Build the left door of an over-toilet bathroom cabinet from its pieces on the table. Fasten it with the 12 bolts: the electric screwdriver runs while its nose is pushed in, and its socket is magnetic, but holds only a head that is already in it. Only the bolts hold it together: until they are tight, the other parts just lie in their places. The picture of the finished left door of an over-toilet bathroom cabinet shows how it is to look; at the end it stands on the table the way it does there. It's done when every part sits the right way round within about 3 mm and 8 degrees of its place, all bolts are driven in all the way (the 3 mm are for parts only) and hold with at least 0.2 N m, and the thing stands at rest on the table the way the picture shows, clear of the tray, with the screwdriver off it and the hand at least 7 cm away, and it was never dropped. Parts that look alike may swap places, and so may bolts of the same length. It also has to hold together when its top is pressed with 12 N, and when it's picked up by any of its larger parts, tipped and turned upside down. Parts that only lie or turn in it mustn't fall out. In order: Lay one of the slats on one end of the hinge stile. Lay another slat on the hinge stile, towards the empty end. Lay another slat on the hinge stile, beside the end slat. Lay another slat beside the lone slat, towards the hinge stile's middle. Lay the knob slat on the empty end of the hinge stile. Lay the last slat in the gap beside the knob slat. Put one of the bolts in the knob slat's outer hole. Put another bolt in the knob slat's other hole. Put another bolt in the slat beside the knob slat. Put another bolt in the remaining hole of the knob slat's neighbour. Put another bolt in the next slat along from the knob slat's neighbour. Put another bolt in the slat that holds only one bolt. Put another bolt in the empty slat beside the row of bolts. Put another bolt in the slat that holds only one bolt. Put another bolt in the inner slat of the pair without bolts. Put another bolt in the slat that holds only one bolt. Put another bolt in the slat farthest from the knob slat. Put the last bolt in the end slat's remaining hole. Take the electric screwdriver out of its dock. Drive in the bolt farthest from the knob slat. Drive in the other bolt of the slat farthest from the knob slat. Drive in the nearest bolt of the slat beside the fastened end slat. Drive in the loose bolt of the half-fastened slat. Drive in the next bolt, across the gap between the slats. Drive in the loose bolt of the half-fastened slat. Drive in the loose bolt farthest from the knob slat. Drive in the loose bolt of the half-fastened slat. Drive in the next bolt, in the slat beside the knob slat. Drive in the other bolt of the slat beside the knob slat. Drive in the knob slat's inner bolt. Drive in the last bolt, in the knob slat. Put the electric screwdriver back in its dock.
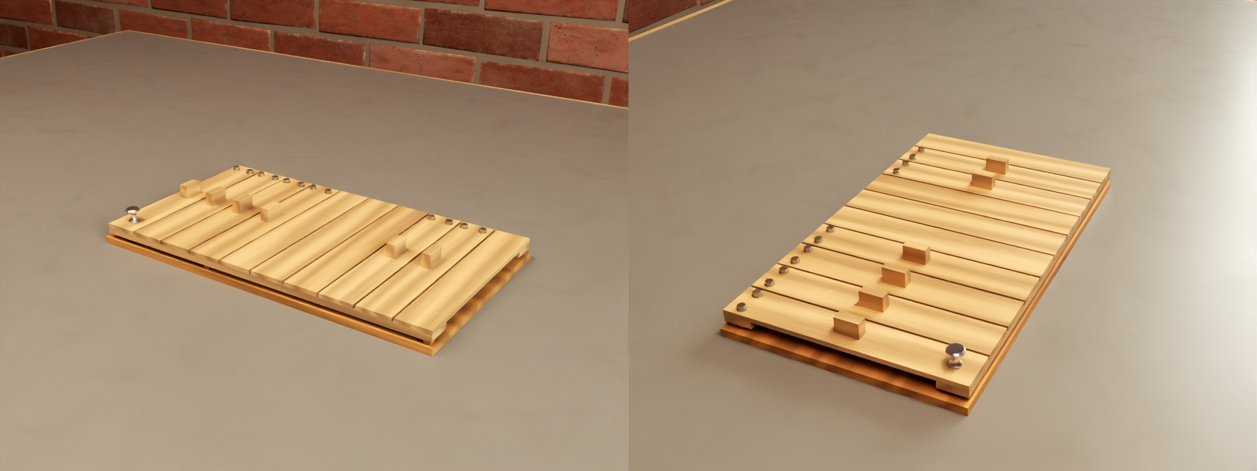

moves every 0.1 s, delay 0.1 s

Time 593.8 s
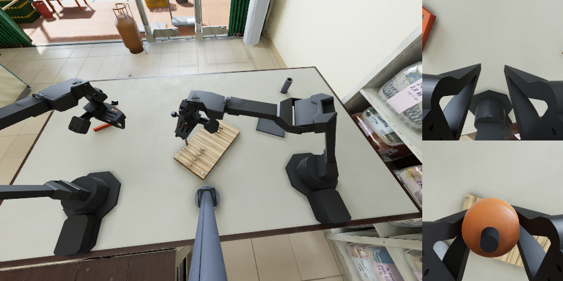C560 R471632337470595509522498597037 L406629341507600502594494465034 E494560

hold
R505506503500501498500
hold
hold
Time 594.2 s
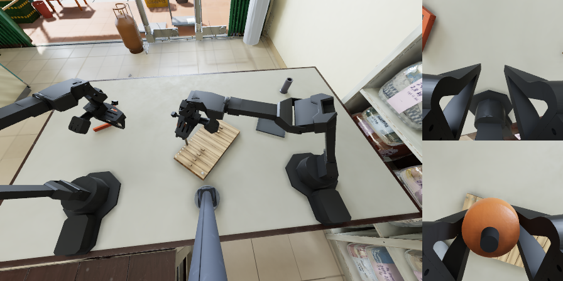C560 R471632337470595509522498598037 L406629341507600502594494465034 E494560

hold
hold
hold
hold
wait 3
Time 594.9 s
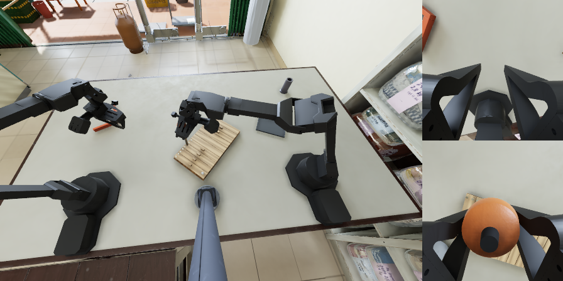C560 R471632337470595509522498598037 L406629341507600502594494465034 E494560

hold
hold
hold
R505497501501501502500
R507483497503501510500
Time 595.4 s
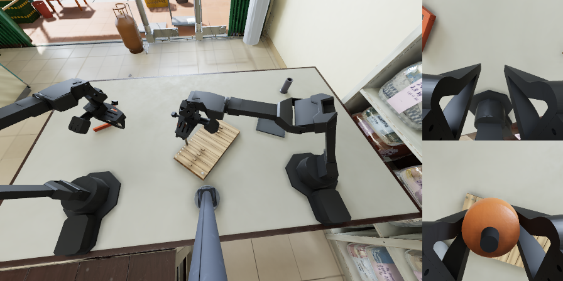C560 R471632337469595509522498598037 L406629341507600502594494465034 E494560

R510475495505501517500
R512475494506500521500
R514479494506500523500
R515480494506500525500
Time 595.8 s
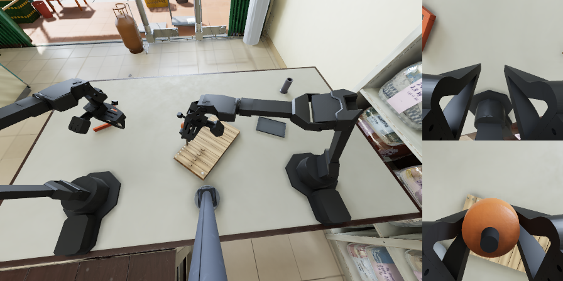C560 R474631336458590512523497597037 L406629341507600502594494465034 E494560

R515481494506500526500
R515482494507499527500
R513481494506499525500
R508478496505499520500
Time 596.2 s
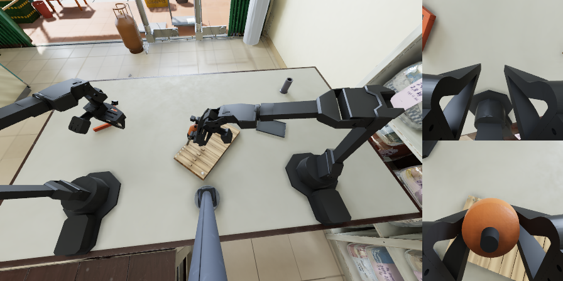C560 R480632335439578517523497597037 L406629341507600502594494465034 E494560

R501471498
R494462500
R486458499501499504500
R477460497499499496500
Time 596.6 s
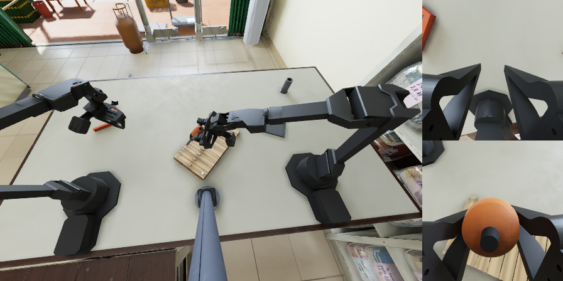C560 R482632334433572518523496597037 L406629341507600502594494465034 E494560

R472464495498498491500
R474475493498497489500
R480480493498497492500
R485480495499498496500
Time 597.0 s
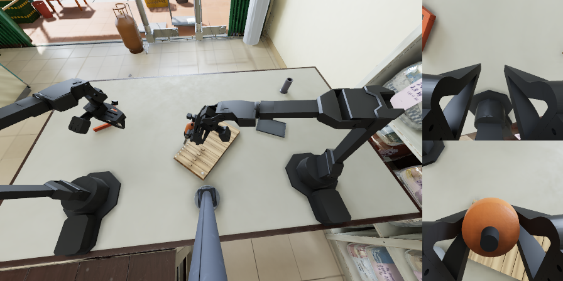C560 R476627333443581515521497598037 L406629341507600502594494465034 E494560

hold
hold
hold
hold
